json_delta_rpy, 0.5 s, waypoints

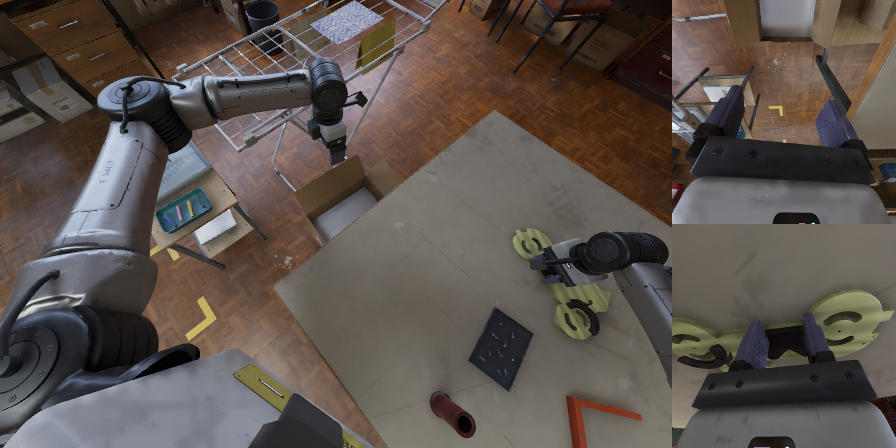R 578 -384 22, 0 0 -100, 70 71 0, 45. L 569 259 119, 0 1 -100, -56 -83 -1, 90. Base. Head 30 68. Camera 209 28 609, 32 19 -93, 50 -87 0

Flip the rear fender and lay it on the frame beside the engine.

{"right": {"position": {"x": -0.4, "y": 1.3, "z": 39.6}, "rotation": {"roll": -0.1, "pitch": 0.1, "yaw": -0.3}}, "left": {"position": {"x": -0.1, "y": 0.0, "z": 0.1}}, "base": {"forward": 0.5, "left": -0.1, "turn_left": 0.0}, "head": {"pan": -0.3, "tilt": 0.0}}
